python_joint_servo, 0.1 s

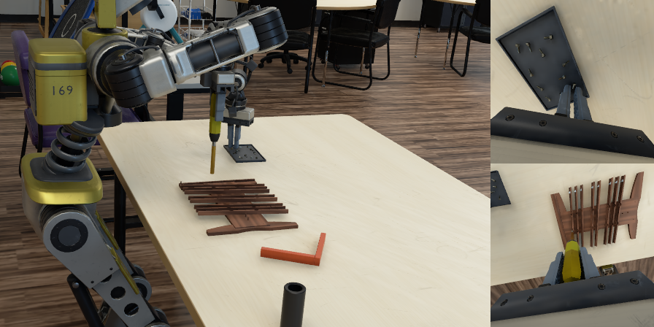R joints 112 7 -102 104 -71 77 92, 337 40 976, -1 -1 -100, 0 -100 1, 31. L joints 75 49 -95 71 -96 71 -107, 516 351 779, 3 2 -100, -76 65 -1, 8. Torso joints 383. Base. Camera -263 -1587 1481, 37 86 -34, 93 -37 7
right.servo_j([1.956, 0.123, -1.777, 1.809, -1.231, 1.344, 1.608])
right.gripper.move(0.031)
left.servo_j([1.304, 0.860, -1.652, 1.242, -1.680, 1.231, -1.862])
left.gripper.move(0.008)
torso.move(0.383)
base.move(0.000, 0.000, 0.000)

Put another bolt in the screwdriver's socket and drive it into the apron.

right.servo_j([1.957, 0.123, -1.776, 1.809, -1.230, 1.345, 1.608])
right.gripper.move(0.021)
left.servo_j([1.296, 0.857, -1.652, 1.236, -1.681, 1.221, -1.863])
left.gripper.move(0.009)
